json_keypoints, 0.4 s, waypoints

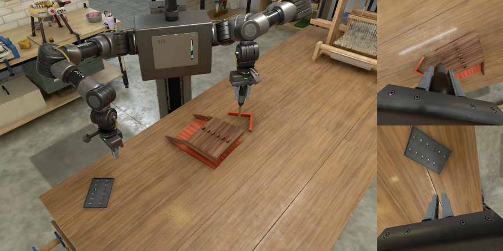R 522 -322 139, 0 0 -100, -86 -51 0, 9. L 421 241 279, -1 0 -100, 0 -100 0, 35. Base. Camera 1377 -140 1008, -74 11 -66, 17 98 -3
{"right": {"points": [522.4, -322.7, 259.2, 534.7, -314.9, 139.2, 509.6, -329.7, 139.2]}, "left": {"points": [422.0, 241.6, 398.7, 421.3, 213.7, 278.9, 421.4, 268.3, 278.6]}, "base": [0.0, 0.0, 0.000]}

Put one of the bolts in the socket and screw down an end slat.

{"right": {"points": [582.1, -388.2, 252.2, 596.8, -388.6, 132.2, 567.2, -387.8, 132.2]}, "left": {"points": [422.2, 241.5, 399.4, 421.4, 218.7, 279.5, 421.5, 263.3, 279.3]}, "base": [0.0, 0.0, 0.001]}
